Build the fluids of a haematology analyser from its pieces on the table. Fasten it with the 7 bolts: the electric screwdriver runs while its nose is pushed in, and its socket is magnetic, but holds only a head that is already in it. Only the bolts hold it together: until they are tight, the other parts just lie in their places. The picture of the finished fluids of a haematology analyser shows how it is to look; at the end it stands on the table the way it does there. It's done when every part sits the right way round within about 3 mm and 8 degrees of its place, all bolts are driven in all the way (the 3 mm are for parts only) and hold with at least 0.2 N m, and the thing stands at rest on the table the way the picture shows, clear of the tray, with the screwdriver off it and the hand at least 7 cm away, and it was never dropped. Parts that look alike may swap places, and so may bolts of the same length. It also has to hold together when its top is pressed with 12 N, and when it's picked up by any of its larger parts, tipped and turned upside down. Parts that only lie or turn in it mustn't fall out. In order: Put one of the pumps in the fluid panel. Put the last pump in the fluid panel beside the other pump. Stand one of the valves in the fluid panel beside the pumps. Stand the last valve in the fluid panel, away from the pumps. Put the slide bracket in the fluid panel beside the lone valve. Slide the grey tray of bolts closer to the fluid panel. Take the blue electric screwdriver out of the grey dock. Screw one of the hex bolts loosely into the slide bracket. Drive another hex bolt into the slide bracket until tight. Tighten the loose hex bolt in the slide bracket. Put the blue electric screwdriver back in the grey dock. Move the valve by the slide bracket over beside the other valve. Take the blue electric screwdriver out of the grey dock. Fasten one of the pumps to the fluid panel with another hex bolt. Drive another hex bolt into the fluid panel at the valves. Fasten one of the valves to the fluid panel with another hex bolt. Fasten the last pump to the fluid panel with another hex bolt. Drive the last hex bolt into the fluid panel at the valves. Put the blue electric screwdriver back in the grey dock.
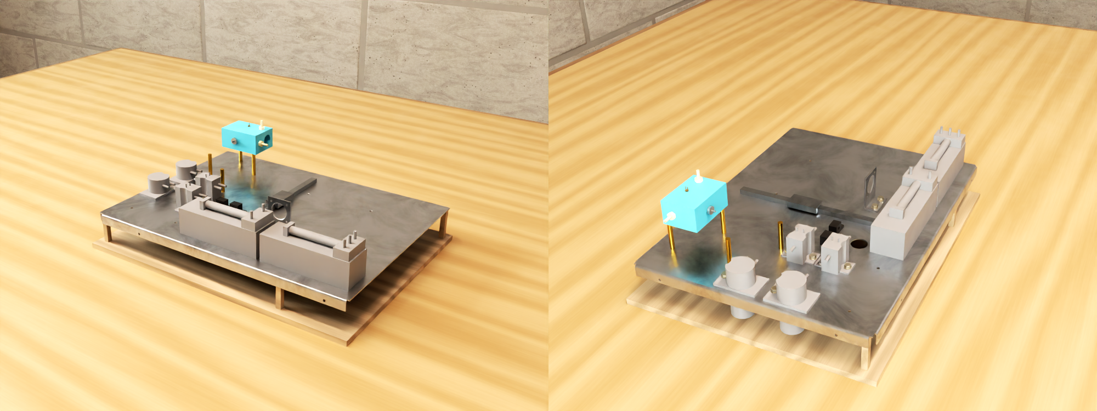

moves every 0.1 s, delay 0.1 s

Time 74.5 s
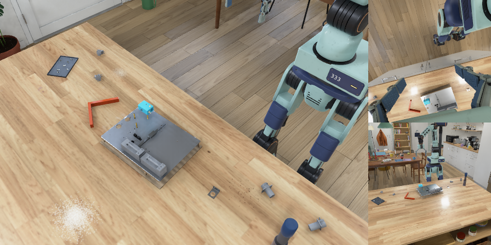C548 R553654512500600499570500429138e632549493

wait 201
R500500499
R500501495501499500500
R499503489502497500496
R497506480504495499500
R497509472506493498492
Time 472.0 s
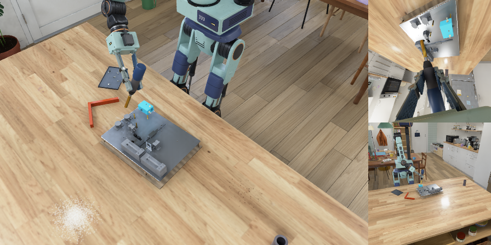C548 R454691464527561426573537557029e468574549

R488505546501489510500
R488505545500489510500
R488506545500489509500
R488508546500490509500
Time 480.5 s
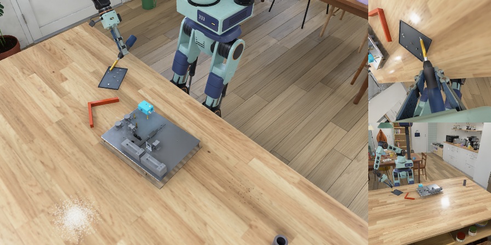C548 R425735566536582455457557570029e439600585

R497499495
R496500493
R494500490500499500500
R492500487
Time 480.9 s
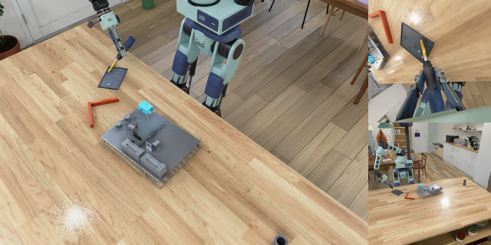C548 R423735563537582455457558569029e439601584

R493499485
R495499485
R496499485
R496499486
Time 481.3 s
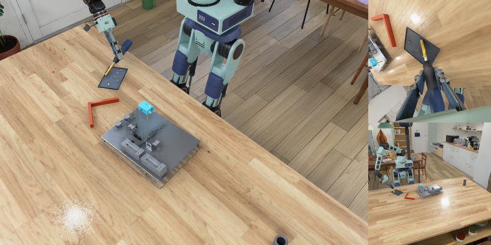C548 R420735557537582456456557569029e438602580

R496500485
R497500485
R497500485
R496500485
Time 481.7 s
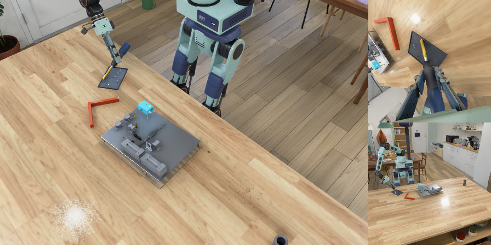C548 R419735550537582455456557569029e438602576

R496499485
R497499485e500502495
R499500489
R500501495499500500500
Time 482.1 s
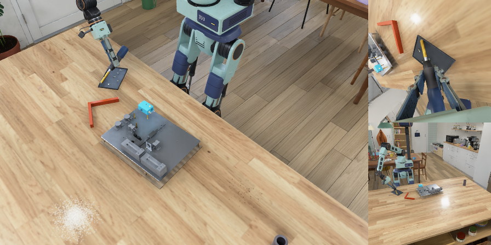C548 R418735544537582456456557569029e438603574

R500501497499500500500
R498500499500499500500
R498500500500498500500
R498500501500497500500
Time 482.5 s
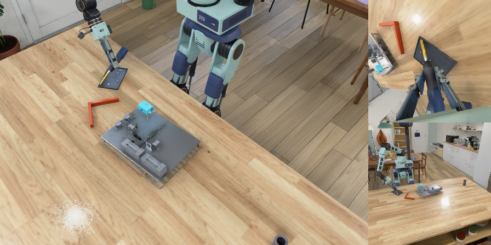C548 R417736543537581455455558568029e438604574

R497499502500496500500
R496499502501496500500
R497499501501496500500
R497499502500497500500
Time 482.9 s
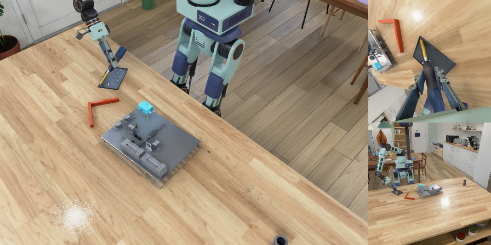C548 R416736544539581457451558565029e437605573

R497499502500497500500
R497500502500497500500
R496500501500496500500
R496500502500497500500
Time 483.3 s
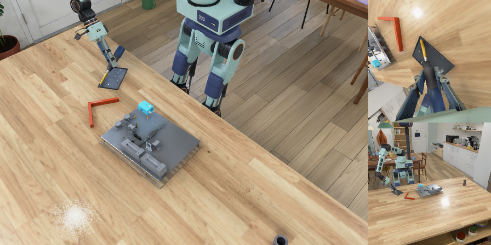C548 R415736545542581459447558562029e437607573

R497499501501497501500
R498500501502497502500e502498491
R498499500503496505500e505493483
R499499500505496508500
